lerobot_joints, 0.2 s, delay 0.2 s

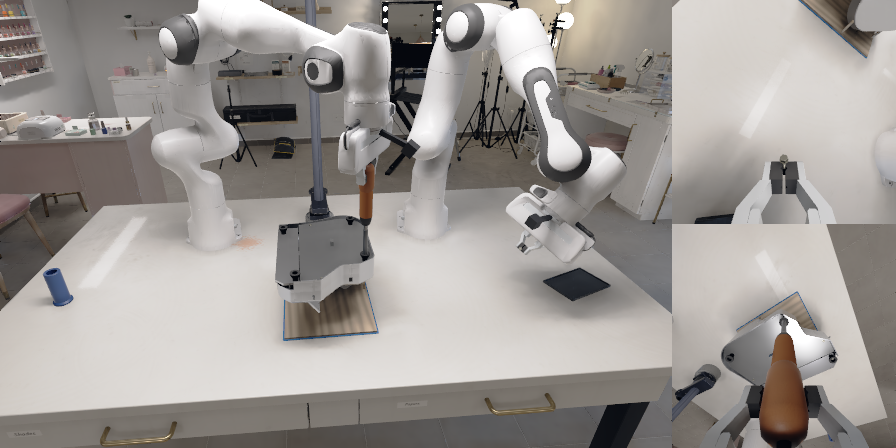R joints 32 11 17 98 -3 71 -11, 482 92 379, 0 1 -100, 86 -50 0, 35. L joints -57 7 25 141 34 59 67, 443 500 152, 0 -61 -79, -84 -43 33, 2. Camera 1289 -27 695, -88 6 -47, 7 100 -2
{"right_j1.pos": 31.7, "right_j2.pos": 10.8, "right_j3.pos": 16.5, "right_j4.pos": 98.1, "right_j5.pos": -2.9, "right_j6.pos": 71.1, "right_j7.pos": -11.0, "right_grip.pos": 43, "left_j1.pos": -56.7, "left_j2.pos": 6.8, "left_j3.pos": 25.1, "left_j4.pos": 141.2, "left_j5.pos": 33.9, "left_j6.pos": 58.8, "left_j7.pos": 66.9, "left_grip.pos": 3}

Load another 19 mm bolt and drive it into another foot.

{"right_j1.pos": 31.7, "right_j2.pos": 10.8, "right_j3.pos": 16.5, "right_j4.pos": 98.2, "right_j5.pos": -2.8, "right_j6.pos": 71.0, "right_j7.pos": -11.1, "right_grip.pos": 31, "left_j1.pos": -54.0, "left_j2.pos": 3.7, "left_j3.pos": 28.4, "left_j4.pos": 141.5, "left_j5.pos": 46.4, "left_j6.pos": 70.6, "left_j7.pos": 57.5, "left_grip.pos": 6}
